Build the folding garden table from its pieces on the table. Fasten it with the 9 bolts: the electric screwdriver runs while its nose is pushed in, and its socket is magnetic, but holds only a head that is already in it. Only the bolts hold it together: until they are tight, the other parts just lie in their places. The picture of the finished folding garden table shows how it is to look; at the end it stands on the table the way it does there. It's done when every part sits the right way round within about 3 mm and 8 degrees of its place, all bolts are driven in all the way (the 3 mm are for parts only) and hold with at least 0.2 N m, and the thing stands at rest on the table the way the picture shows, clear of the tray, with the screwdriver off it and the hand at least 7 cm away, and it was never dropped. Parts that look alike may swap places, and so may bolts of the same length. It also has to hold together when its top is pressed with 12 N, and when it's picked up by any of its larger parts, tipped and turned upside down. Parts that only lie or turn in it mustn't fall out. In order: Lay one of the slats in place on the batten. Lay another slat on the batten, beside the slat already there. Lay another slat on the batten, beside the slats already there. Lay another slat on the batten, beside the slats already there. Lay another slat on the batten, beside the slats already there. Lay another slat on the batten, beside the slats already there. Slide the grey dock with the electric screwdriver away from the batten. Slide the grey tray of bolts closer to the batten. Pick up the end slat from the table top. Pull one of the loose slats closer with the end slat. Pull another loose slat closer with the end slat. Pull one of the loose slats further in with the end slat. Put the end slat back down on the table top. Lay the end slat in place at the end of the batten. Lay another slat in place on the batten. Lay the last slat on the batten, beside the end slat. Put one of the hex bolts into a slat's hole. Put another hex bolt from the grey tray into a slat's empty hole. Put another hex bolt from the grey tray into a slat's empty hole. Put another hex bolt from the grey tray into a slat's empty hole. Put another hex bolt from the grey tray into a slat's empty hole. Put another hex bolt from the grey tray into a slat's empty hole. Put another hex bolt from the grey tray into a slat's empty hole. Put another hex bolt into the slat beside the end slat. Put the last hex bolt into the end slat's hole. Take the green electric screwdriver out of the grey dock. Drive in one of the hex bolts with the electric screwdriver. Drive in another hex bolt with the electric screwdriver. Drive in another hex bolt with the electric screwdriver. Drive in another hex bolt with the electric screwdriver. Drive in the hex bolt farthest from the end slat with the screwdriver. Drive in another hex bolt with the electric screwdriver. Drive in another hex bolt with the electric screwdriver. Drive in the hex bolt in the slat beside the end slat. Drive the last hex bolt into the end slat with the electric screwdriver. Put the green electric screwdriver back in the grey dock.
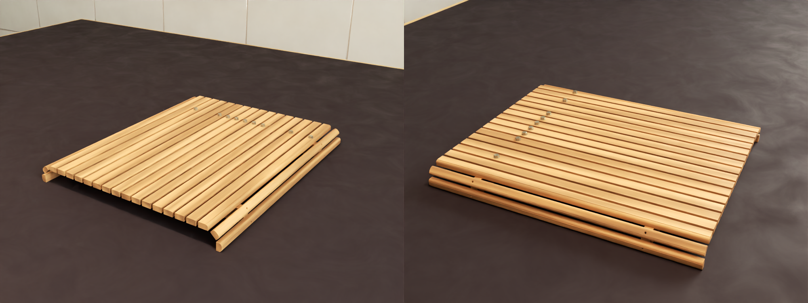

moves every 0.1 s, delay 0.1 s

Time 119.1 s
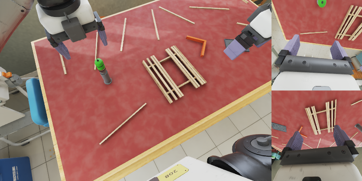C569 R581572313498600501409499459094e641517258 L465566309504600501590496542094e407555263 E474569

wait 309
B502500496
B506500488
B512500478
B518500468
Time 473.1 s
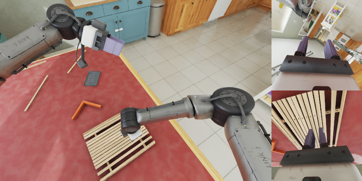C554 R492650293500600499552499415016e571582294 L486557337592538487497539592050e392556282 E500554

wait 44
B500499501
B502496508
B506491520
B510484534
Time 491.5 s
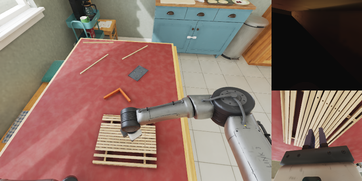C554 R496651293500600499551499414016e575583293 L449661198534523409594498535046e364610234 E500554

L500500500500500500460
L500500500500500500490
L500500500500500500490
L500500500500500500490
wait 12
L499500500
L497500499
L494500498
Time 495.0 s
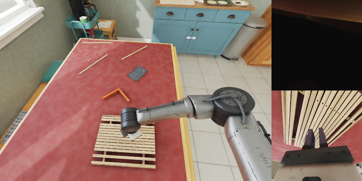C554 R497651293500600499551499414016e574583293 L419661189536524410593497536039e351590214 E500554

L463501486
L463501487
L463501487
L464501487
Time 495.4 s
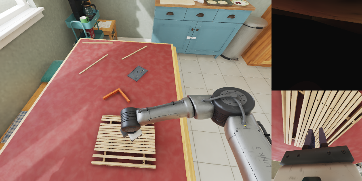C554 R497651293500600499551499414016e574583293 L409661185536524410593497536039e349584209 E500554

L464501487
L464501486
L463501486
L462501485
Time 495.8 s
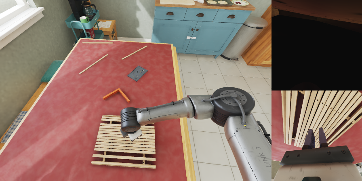C554 R497651293500600499551499414016e574583293 L398661181536523410593497536039e348578204 E500554

L462501486
L464501486
L467500487
L471500489
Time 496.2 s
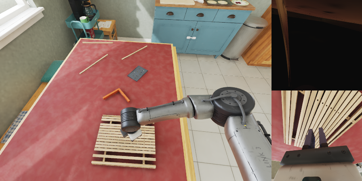C554 R496651293500600499551499414016e574583293 L389661178536523410593497536039e348575202 E500554

L474500491
L479500492
L482501494
L485501495
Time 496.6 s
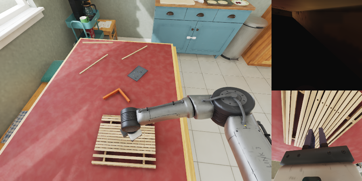C554 R496651293500600499551499414016e574583293 L383661176536523410593497536039e348573201 E500554

hold
hold
hold
hold
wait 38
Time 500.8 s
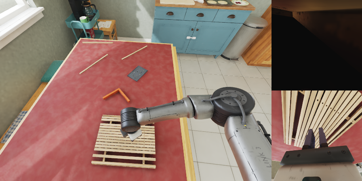C554 R497651293500600499551499414016e574583293 L383661176536523410593497536039e348573200 E500554

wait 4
L488501496
L490501496
L492501497
L494500497
L496500498
L497500499
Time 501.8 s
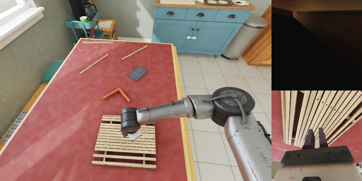C554 R496651293500600499551499414016e574583293 L383661176536523410593499536039e348573201 E500554

L498500499501502500533
hold
hold
hold
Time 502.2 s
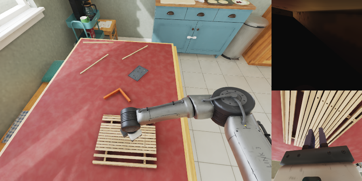C554 R496650293500600499551499414016e575583293 L384661176535524409593499536039e348573201 E500554

hold
hold
hold
hold
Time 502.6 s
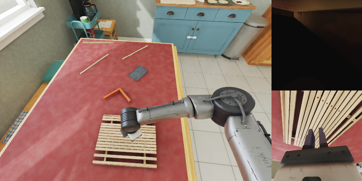C554 R496650293500600499551499414016e575583293 L383661176534524409594498535071e348573201 E500554

hold
L500500502
L499500505
L496500511
L494499515
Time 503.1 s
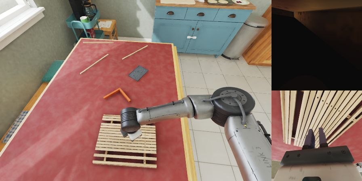C554 R496651293500600499551499414016e575583293 L383661177534524409594498535072e348573201 E500554

L494498519
L494497520
L493495521
L492492522
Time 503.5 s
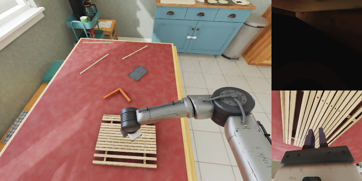C554 R496651293500600499551499414016e575583293 L381660184534524409594498535072e348574202 E500554

L492489523
L492487523
L494489519
L496492513
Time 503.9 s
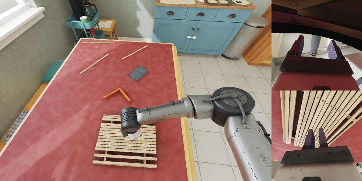C554 R496651293500600499551499414016e575583293 L377655195534524409594498535072e348572202 E500554

L498496506
hold
hold
hold
hold
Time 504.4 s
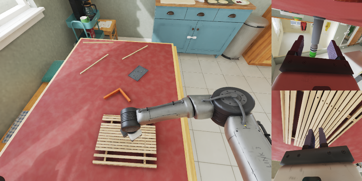C554 R496651293500600499551499414016e575583293 L376654197534524409594498535072e348572202 E500554

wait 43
B500500498
B499497489
B499492474
B499487458
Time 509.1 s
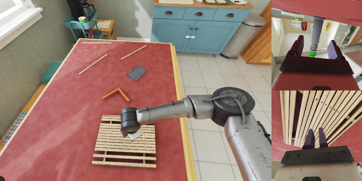C554 R497651292500600499550499414016e575583293 L376654198533524409594498534072e349572202 E500554

B499483444
B499480435
B500479430
B501479429
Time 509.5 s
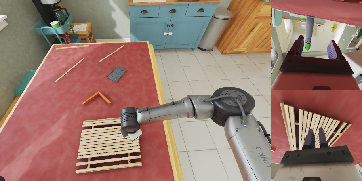C554 R498649293500600499550499413016e573581295 L377652200533524409594498534072e348571200 E500554

B502480432
B503482440
B503486452
B502491467
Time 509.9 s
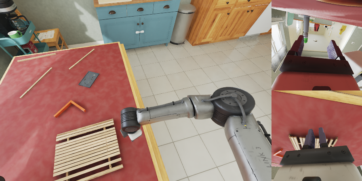C554 R498651292500600499550499414016e574584292 L377655198533524409594498534072e348573199 E500554

B501496483
hold
hold
hold
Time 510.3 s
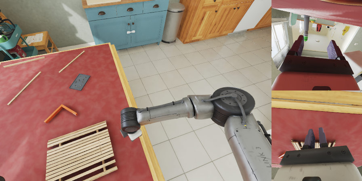C554 R495649294500600499553499415016e575582295 L377653196536524410593498536072e349571201 E500554

hold
hold
hold
hold
hold
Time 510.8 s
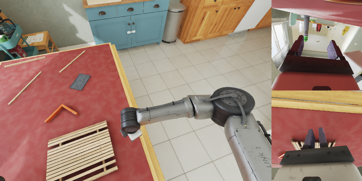C554 R496649294500600499552499415016e575582295 L377653197536524410593498536072e350571201 E500554

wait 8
L500500500500500500460
L501499504501499501460
L502498510502498504460
L504495522504495508500
L506492534506491512460
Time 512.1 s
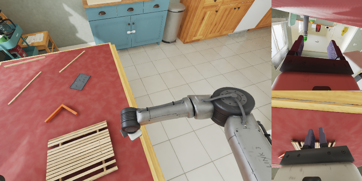C554 R496649294500600499552499415016e575582295 L378652198536526410593500537070e350570201 E500554

L508490545507488515460
L510491552508486517461
L511494556509484518500
L512497557509483518500
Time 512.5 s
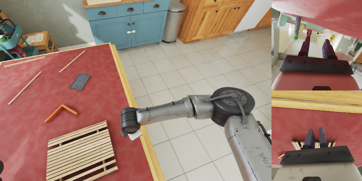C554 R496649294500600499552499415016e575582295 L381649216542543420584514552034e350569201 E500554

L512499557508482517500
L512500558508481516500
L511501558508480515500
L510501558508479514500
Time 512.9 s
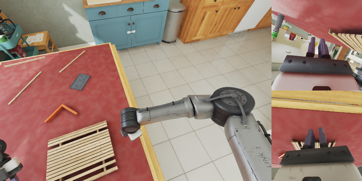C554 R496649294500600499552499415016e575582295 L386648243548565440559527576013e350573207 E500554

L509501558508479513500
L509501559508478512500
L509500559508478511500
L510499559508477510500
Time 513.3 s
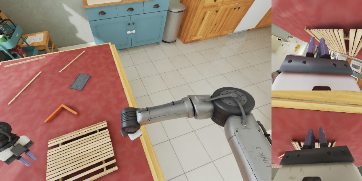C554 R496649294500600499552499415016e575582295 L389648265549577460532526591013e350577213 E500554

L510499560508476509500e505508524
L510500562508475508500
L509499563508474508500
L509499561508474506500
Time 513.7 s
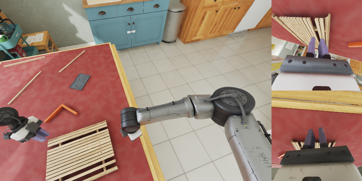C554 R496649294500600499552499415016e575581295 L393647290547587486496518598013e353580223 E500554

L509499560509475504500
L509501559509476503500
L509501560509475502500
L509501559509475501500
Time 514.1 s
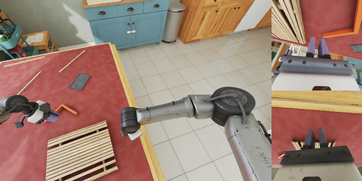C554 R496649294500600499552499415016e575581295 L396647316542590512460506591013e357585235 E500554

L509501559510476500500
L509501559510476498500e518508530
L508501559510476497500
L508501558511476496500
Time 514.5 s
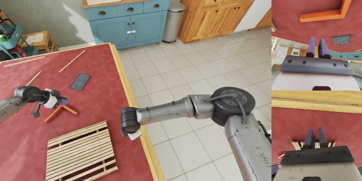C554 R496649294500600499552499415016e575581295 L400646340534587537430497572013e363589247 E500554

L508502557511477495500
L508502557511477494500
L508502555511478494500
L507502550511481494500
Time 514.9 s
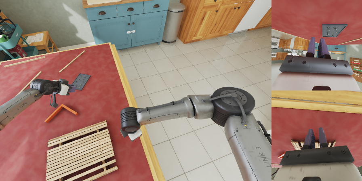C554 R496649294500600499552499415016e575581295 L403647365524577559410495544013e374594260 E500554

L506502538509486495500
L504502525506490497500
L501502513503494499500
L500502505
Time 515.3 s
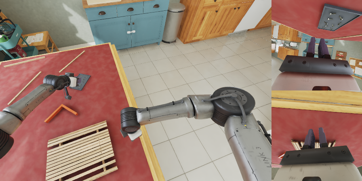C554 R496649294500600499552499415016e574581295 L405647381515568572403498523013e384597269 E500554

hold
L500501500
hold
hold
hold
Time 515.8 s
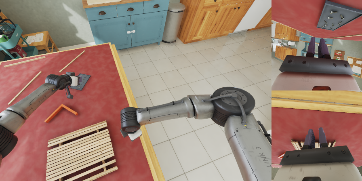C554 R496649294500600499552499415016e575581295 L405647383514567573402498520013e386598270 E500554

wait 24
L500501500500500500497
L500505500
L499512500500500500507
L499520500
L500525500
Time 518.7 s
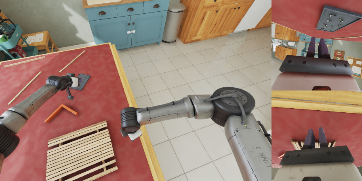C554 R496649294500600499552499415016e575581295 L405651383514567573402498520010e386599270 E500554

L500526500
L499524500501501500500
L499518499
L499512499
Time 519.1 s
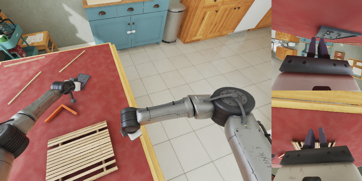C554 R496649294500600499552499415016e575581295 L405661383514567573402498521010e391604271 E500554

L500508500
L500507501
L500505501
L500504500
